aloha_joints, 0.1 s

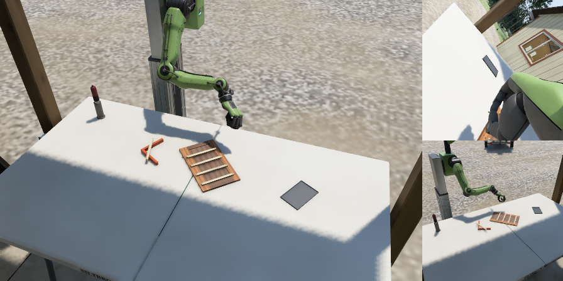R joints -2 43 94 -61 35, 473 -515 112, -2 -38 -92, 88 -44 17, 0, tips 17 39 106, 19 52 108, 7 43 68, -10 41 60. Torso joints 764. Base. Camera 821 -1827 1197, -25 72 -65, 95 33 -1
[-0.031, 0.743, 1.639, -1.073, 0.609, 0.00, 0.017, 0.039, 0.106, 0.019, 0.052, 0.108, 0.007, 0.043, 0.068, -0.010, 0.041, 0.060, 0.764, 0.000, 0.000, 0.000]

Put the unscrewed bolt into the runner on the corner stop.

[-0.017, 0.729, 1.616, -0.983, 0.449, 0.00, 0.017, 0.041, 0.106, 0.020, 0.049, 0.106, 0.007, 0.043, 0.069, -0.010, 0.041, 0.060, 0.764, 0.000, 0.000, 0.000]
